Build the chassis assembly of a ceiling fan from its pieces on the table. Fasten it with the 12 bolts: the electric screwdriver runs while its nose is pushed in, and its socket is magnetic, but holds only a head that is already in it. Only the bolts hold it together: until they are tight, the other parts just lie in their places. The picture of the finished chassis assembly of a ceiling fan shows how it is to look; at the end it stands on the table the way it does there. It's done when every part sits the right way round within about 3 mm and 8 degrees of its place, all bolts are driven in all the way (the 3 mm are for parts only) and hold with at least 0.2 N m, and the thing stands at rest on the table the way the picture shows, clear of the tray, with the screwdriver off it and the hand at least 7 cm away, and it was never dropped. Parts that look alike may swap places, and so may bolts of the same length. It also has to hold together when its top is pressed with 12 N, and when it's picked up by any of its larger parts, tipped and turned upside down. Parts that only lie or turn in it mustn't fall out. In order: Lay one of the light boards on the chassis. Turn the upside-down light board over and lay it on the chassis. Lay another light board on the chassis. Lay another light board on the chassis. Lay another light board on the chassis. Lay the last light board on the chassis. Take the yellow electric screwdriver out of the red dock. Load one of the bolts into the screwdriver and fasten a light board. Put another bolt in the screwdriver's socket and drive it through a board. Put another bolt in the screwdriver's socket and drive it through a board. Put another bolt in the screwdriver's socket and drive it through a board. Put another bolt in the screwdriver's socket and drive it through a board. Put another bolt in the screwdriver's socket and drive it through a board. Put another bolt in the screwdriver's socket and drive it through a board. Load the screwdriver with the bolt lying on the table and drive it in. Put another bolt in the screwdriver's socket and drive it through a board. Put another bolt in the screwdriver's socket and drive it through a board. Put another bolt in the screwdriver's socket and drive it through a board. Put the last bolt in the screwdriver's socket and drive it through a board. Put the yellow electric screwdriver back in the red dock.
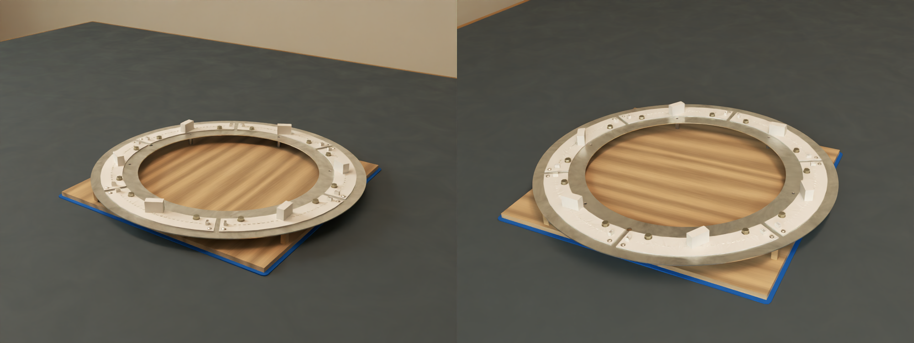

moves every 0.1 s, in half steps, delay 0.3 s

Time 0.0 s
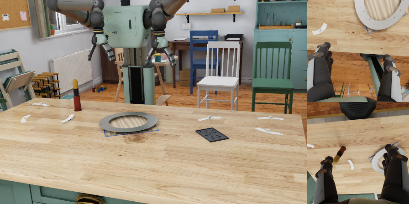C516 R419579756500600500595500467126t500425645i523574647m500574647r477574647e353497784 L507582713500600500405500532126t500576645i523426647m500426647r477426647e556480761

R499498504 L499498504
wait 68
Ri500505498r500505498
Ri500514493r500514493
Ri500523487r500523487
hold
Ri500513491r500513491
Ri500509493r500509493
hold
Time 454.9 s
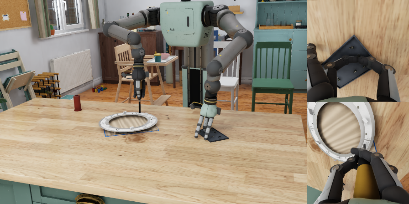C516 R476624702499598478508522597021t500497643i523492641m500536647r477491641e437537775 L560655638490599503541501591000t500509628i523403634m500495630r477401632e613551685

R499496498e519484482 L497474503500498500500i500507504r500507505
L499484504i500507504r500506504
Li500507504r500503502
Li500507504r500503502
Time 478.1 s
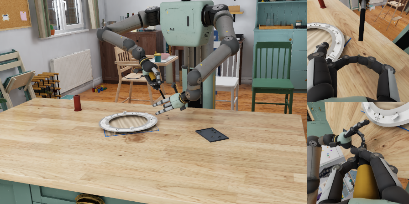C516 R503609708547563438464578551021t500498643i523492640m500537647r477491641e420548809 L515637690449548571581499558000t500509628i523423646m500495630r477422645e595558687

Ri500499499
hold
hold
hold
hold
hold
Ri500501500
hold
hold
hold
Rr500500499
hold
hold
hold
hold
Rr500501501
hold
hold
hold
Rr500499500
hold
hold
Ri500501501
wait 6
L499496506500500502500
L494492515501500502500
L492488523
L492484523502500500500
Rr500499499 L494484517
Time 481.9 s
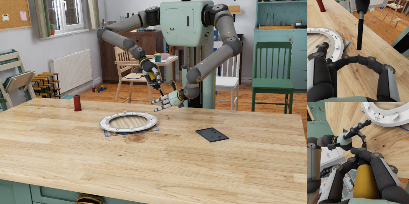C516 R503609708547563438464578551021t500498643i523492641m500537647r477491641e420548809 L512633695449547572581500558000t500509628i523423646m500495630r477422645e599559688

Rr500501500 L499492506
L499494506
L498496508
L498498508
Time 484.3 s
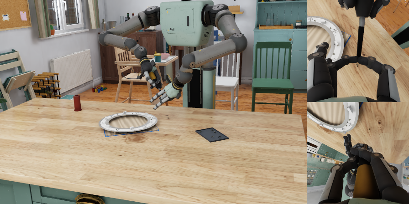C516 R498611707533568434569530566021t500499643i523492641m500537647r477491640e422556810 L512631696459572557581500558000t500509628i523423646m500495630r477422645e605555686

Ri500499500
Rr500501501
hold
hold
hold
Rt500513492
Rr500499500
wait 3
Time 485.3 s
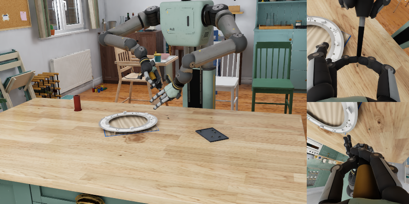C516 R498611707533568434569530566021t500498643i523492640m500537647r477491641e422556810 L512631696459572557581500558000t500509628i523423646m500495630r477422645e605555686

Ri500500499
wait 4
Rt500513493i500501501 Lt500498498m500503498
Lt500499500m500501500
Rr500500499 Lt500501500m500499500
hold
Lt500502500m500499500
Lt500502500m500499500
Rr500501501 Lt500505500m500495500
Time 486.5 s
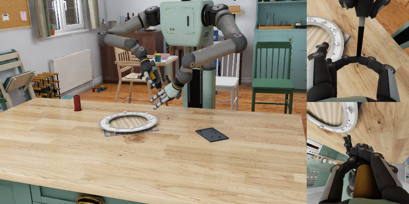C516 R498611707533568434569531566021t500498643i523492641m500537647r477491640e422556810 L512631696459572557581500558000t500509628i523423646m500494631r477422645e605555686

Lt500506500i500488493m500491499r500488494
Lt500504500i500485491r500483491
Li500484490m500496500r500482489
Li500485490r500488491
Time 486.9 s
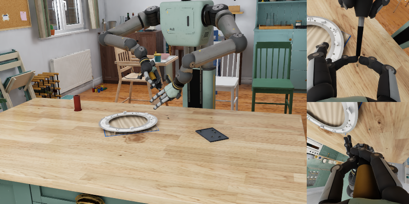C516 R498611707532568434569531565021t500498643i523492641m500537647r477491641e422556810 L512631696459572557581500558006t500513628i523421645m500490630r477420644e605555686

Li500489492r500492493
R501496504 Li500493494r500494495
R498492508 Li500496497r500495496
R495488511
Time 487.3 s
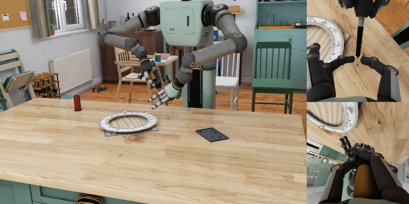C516 R498611707532568434569531565021t500498643i523492641m500537647r477491641e422556810 L512631696459572557581500558012t500515628i523401632m500486630r477402633e605555686

R490482514e490482508
R490480514
R493484513
R496490509
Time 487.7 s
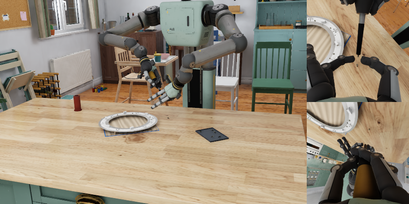C516 R498610709532568434569531565021t500498643i523492641m500537647r477491641e421554812 L512631696459572557581500558012t500516628i523397629m500486630r477397629e605555686

hold
Rr500499500
hold
hold
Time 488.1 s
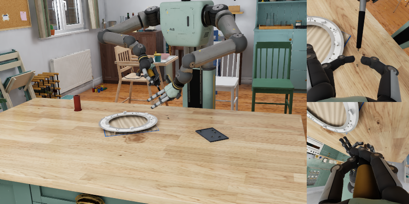C516 R496607711532568434569531565021t500498643i523492641m500537647r477491641e420552813 L512631696459572557581500558012t500516628i523397629m500486630r477397629e605555686

hold
hold
hold
hold
hold
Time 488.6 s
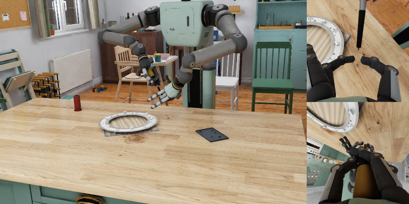C516 R496607711532568434569531565021t500498643i523492641m500537647r477491641e420552813 L512631696459572557581500558012t500516628i523397629m500486630r477397629e605555686

hold
hold
hold
Rr500500499
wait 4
Rr500501501
hold
hold
hold
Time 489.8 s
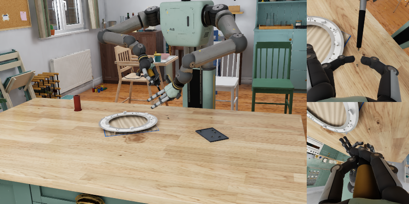C516 R496607711532568434569531565021t500498643i523492641m500537647r477491641e420552813 L512631696459572557581500558012t500516628i523397629m500486630r477397629e605555686

hold
hold
hold
hold
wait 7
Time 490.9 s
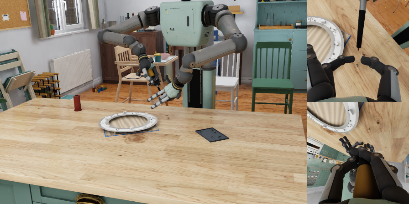C516 R496607711532568434569531565021t500498643i523492641m500537647r477491641e420552813 L512631696459572557581500558012t500516628i523397629m500486630r477397629e605555686

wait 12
R500496502 L502502500
R499496504 L507508496498500500500
R497494505502498500500 L514516485499500498500
R495494505503498505500 L528522472497496495500
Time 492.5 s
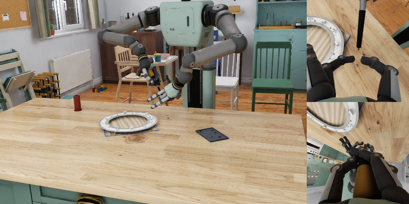C516 R496607711532568434569531566021t500498643i523492641m500537647r477491641e420552813 L512632696459572557581500558012t500516628i523397629m500486630r477397629e605555686

R491496502502496509500 L539524458494492490500
R490500499503494511500 L551522445492490483500e503482495
R486500499504492516500 L560514433491486479500
R482502498505490520500 L565506430489482479500
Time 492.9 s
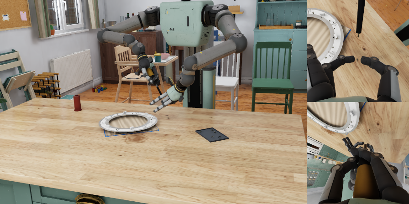C516 R495607711531570435567532567021t500498643i523492641m500537647r477491641e420551812 L517636690461574554580498560012t500516628i523397629m500486630r477397629e606555686

R478504497509490523500r500500499 L567502432487480476500
R479506495510488525500 L569502431486480476500
R477510492512484528500 L569500431483480477500
R475514492511482530500r500501501 L567500430483478477500
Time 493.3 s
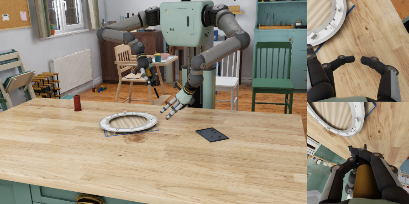C516 R491608710526576441557538573021t500498643i523492641m500537647r477491641e420547807 L531639674467584543570491570012t500516628i523397629m500486630r477397629e609550685

R474512489513482530500 L565500432485478478500e507478496
R472512489514482528500 L565500430483478479500
R474512489514482526500 L567502430482478481500
R476510490514482526500e524470453 L567502432482476481500
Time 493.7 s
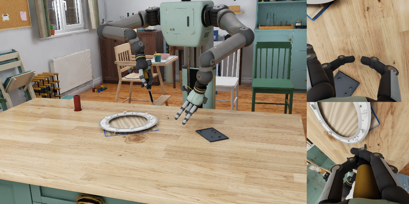C516 R485611708515585450538542583021t500498643i523492641m500537647r477491640e423542797 L546640658476593529556489582012t500516628i523397629m500486630r477397629e613546684

R481510493513484524500 L562504433482476483500
R483510494512486519500 L554512441483480485500
R484512498511488515500 L547522454486486488500
R486504497507492512500 L531524467491490494500
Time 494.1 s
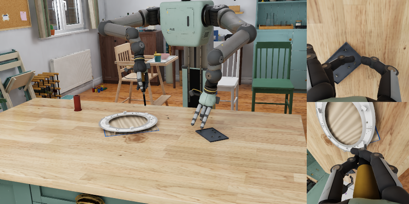C516 R479615705503592461517538591021t500498643i523492641m500537647r477491641e427536788 L562641640487598512538494592012t500516628i523397629m500486630r477397629e615542684

R490502499506494510500 L519526480495494497500
R494500500505496505500 L510520492
R498498501503496503500 L506512500
hold
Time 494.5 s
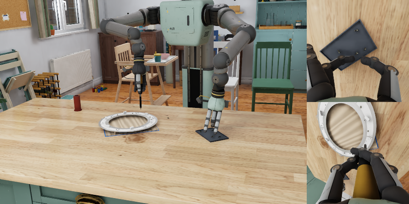C516 R477617704498594466509534594021t500498643i523492641m500537647r477491641e430534782 L568647633491599506532497595012t500516628i523397629m500486630r477397629e614544685

hold
R499498504
hold
hold
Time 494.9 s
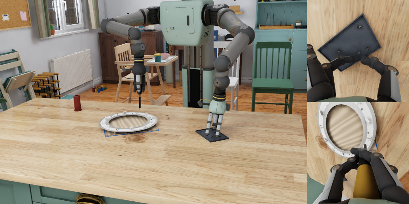C516 R476617704497595468507533594021t500498643i523492641m500537647r477491641e431534781 L569649633491599505532498595012t500516628i523397629m500486630r477397629e613545685

hold
hold
hold
hold
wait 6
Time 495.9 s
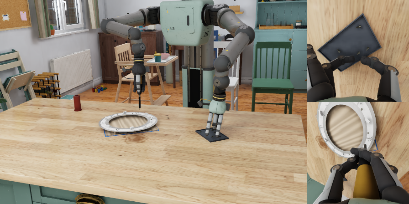C516 R476617704497595468507533594021t500498643i523492641m500537647r477491641e431534782 L569649633491599505532498595012t500516628i523397629m500486630r477397629e613545685

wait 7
Rt500514492
hold
hold
hold
hold
hold
hold
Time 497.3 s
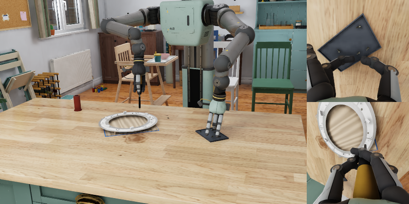C516 R476617704497595468507533594021t500498643i523492641m500537647r477491641e431534782 L569649633491599505532498595012t500516628i523397629m500486630r477397629e613545685

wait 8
Rr500501501
hold
hold
hold
hold
hold
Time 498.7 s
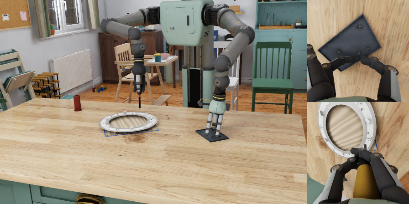C516 R476617704497595468507533594021t500498643i523492641m500537647r477492641e431534782 L569649633491599505532498595012t500516628i523397629m500486630r477397629e613545685

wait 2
Rr500500499
R500500502 L499502504
R500506502 L499508504
R500514500r500501501 L501516504
R499518498500500502500 L501522502
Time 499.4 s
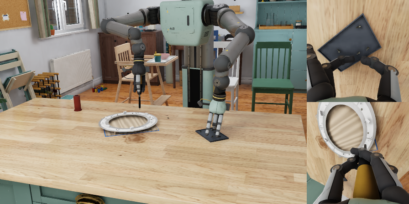C516 R476617704497595467507533594021t500498643i523492641m500537647r477491640e431534782 L569649633491599505531498595012t500516628i523397629m500486630r477397629e613545685

R499516498 L501520502
R500510500 L501512502498498500500
R500506502 L499508504
R501504502 L499504504m500501500
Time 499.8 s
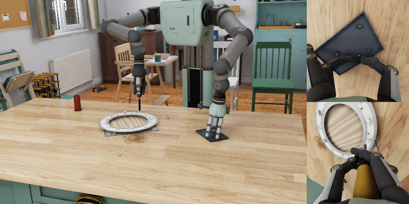C516 R476622703497594467506533594021t500498643i523492641m500537647r477491641e432536781 L569654633491599505531498595012t500516628i523397629m500486630r477397629e611548685

R501504504 Lt500496500m500504500
R499502504 L501500504m500504501
R499500504 Lt500496501m500504501
R500500506 Lt500496501m500504501
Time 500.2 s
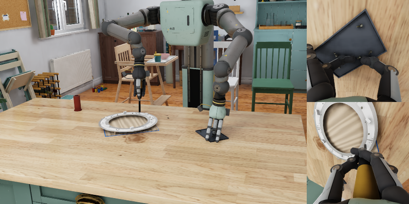C516 R476623703497594467506533594021t500498643i523492641m500537647r477491641e432537781 L569655632491599505531498595009t500514628i523397629m500488630r477397629e610549685

Lm500504500
R500500506 Lt500497500m500505500
R500498506 Lt500496500
hold
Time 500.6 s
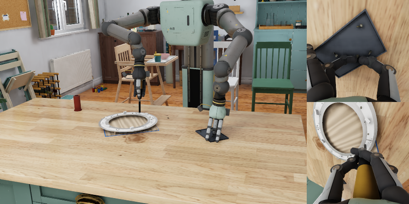C516 R476623703497594467506533594021t500498643i523492641m500537647r477491641e432537781 L569655633491599505531498595001t500510629i523397629m500492630r477397629e610549685

R498498500506500500500 L501498504t500501500m500501500
R494498490515502498500 Lt500499499i500502502m500504498r500503503
R496498483519500497500 L499496504t500498497i500506505m500507495r500506505
R499498481519500497500 L499492504i500506505r500506505
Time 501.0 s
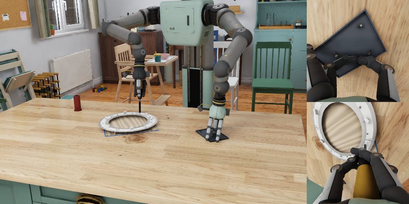C516 R476624703497595468507532595021t500498643i523492641m500537647r477491641e433537781 L569655633491599505531498595000t500508629i523397629m500494631r477397629e611549685

R498498483519500497500 L501482504t500496498i500506505m500507496r500506505
R496498484519500499500e539482458 L501472504t500496498i500506505r500506505
R496496491513500499500e529478468 L500470502i500506505r500506505e499488496
R499496498 L500474502i500507505r500507505
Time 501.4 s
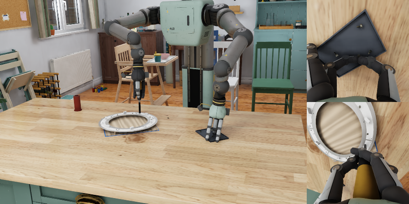C516 R476624699499598482508518598021t500498643i523492641m500537647r477491641e439536773 L569653633491599505531498595000t500509628i523403634m500495630r477402633e612548685

Re505490495 L499482504
hold
Li500503502r500504502
Lr500504502
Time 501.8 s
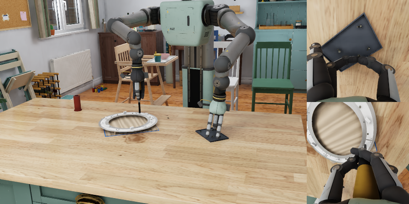C516 R475625698500599488508512599021t500498643i523492641m500537647r477491641e443532769 L569649633491599505531498595000t500509629i523410640m500495630r477410639e614546685

R500496502 Lr500504503
Lr500505503
R500498502 L499496504r500503502
R500504502 Lr500499499
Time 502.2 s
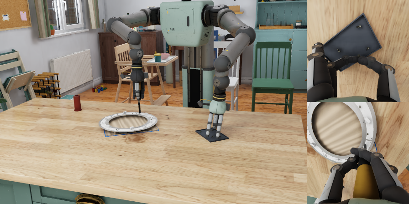C516 R475624698500599488508512599021t500498643i523492641m500537647r477491641e443532769 L569649633491599505531498595000t500509629i523413641m500495630r477414641e614546685

R501510504 Lr500499499
R501512504
Lr500502501
R501508504 Lr500503501
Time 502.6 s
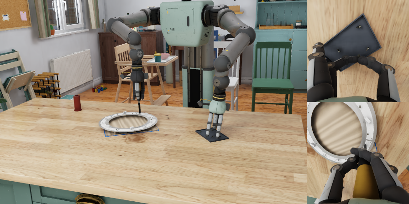C516 R475625698500599488508512599021t500498643i523492641m500537647r477491641e443532769 L569648633491599505531498595000t500509629i523413641m500495630r477416643e614546685

R499508506
R499510506 Lr500503501
Lr500504501
R497510505
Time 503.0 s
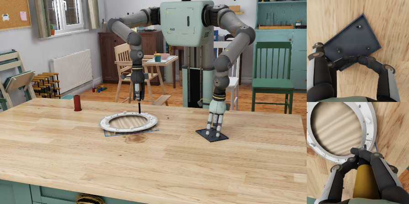C516 R475626698500599488508512599021t500498643i523492641m500537647r477491641e443533768 L569649633491599505531498595000t500509629i523413641m500495630r477419644e614546685

R497510503 Lr500502501
hold
R501510504
hold
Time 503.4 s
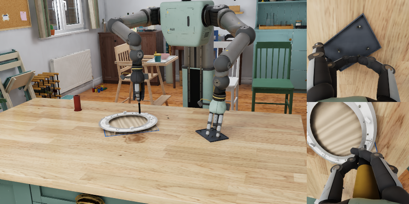C516 R475626698500599488508512599021t500498643i523492641m500537647r477491641e443533769 L569649633491599505531498595000t500509629i523413641m500495630r477422645e614546685

hold
hold
R500510506
R500510506500500500500
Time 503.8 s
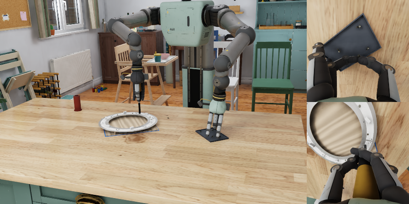C516 R475626698500599488508512599021t500498643i523492641m500537647r477491641e443533768 L569649633491599505531498595000t500509629i523413641m500495630r477422645e614546685

Ri500501501
R499510504
R499510506502500499500
R500510506
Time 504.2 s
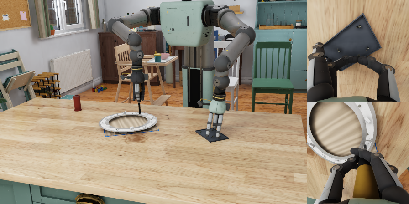C516 R475626698500599488508511599021t500498643i523492641m500537647r477491641e443533768 L569649633491599505531498595000t500509629i523413641m500495630r477422645e614546685

R500512506
R500510506502498500500
hold
R500510506
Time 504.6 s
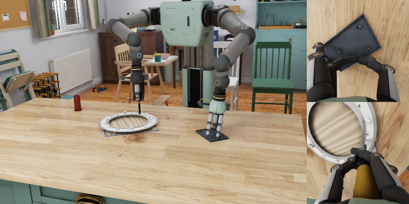C516 R475627697501599490508510599021t500498643i523492641m500537647r477491641e444533768 L569649633491599505531498595000t500509629i523413641m500495630r477422645e614546685

R500512508
hold
hold
hold
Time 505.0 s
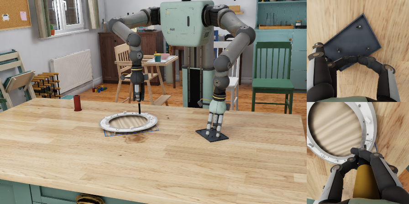C516 R475627697501599490507510599021t500498643i523492641m500537647r477491641e444533768 L569649633491599505531498595000t500509629i523413641m500495630r477422645e614546685

Rr500499499
R500510506502502499500
Ri500500499
Rr500501501
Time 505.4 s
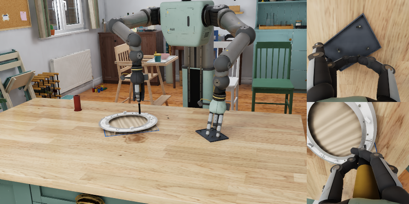C516 R475627698501599490507510599021t500498643i523493641m500537647r477491641e444533768 L569649633491599505531498595000t500509629i523413641m500495630r477422645e614546685

hold
Ri500501501
hold
Re502542507
